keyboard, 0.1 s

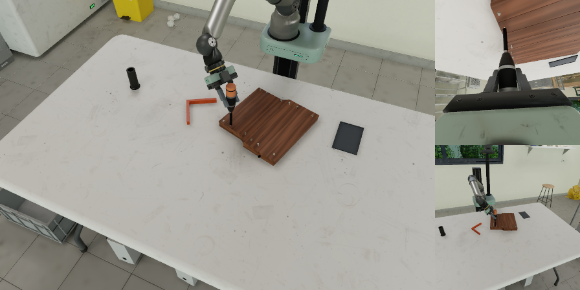R 24 925 968, 38 74 -55, 82 1 57, 36. Base. Camera 1849, -2 77 63, 100 3 0

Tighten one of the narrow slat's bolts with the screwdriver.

> x10
